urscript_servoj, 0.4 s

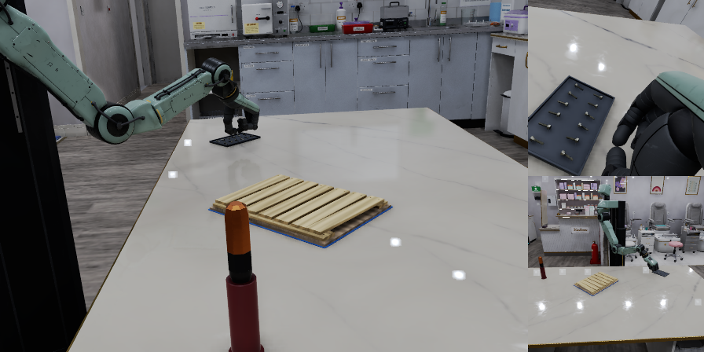R joints -97 31 80 14 -74 2, -91 678 42, -25 -4 -97, -18 98 0, 0, tips 23 45 128, 24 68 130, 8 53 89, -13 49 80. Torso joints 546. Base. Camera 1366 -94 445, -82 48 -32, 52 85 -5
servoj([-1.6995, 0.5460, 1.3909, 0.2430, -1.2920, 0.0385])
rq_move(255)
set_thumb([0.023, 0.045, 0.128])
set_index([0.024, 0.068, 0.130])
set_middle([0.008, 0.053, 0.089])
set_ring([-0.013, 0.049, 0.080])
set_torso([0.546])
set_base([0.000, 0.000, 0.0000])

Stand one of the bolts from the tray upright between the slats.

servoj([-1.8177, 0.6292, 1.2856, 0.0809, -1.2305, 0.1680])
rq_move(254)
set_thumb([0.022, 0.045, 0.128])
set_index([0.025, 0.068, 0.130])
set_middle([0.008, 0.052, 0.089])
set_ring([-0.013, 0.048, 0.080])
set_base([0.000, 0.000, 0.0001])
